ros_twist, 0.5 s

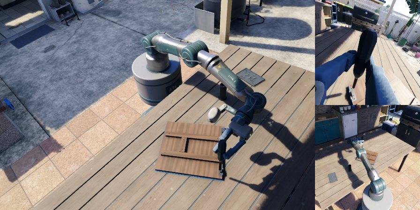R 781 -375 958, -4 -95 -31, -100 3 1, 29. Base. Camera 1053 -800 1770, -57 40 -72, 69 71 -15

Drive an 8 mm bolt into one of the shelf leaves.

twist: {linear: {x: 0.008, y: -0.020, z: -0.018}, angular: {x: -0.01, y: 0.00, z: 0.00}}
gripper: {position: 0.000}
cmd_vel: {linear: {x: 0.000, y: 0.000}, angular: {z: 0.000}}
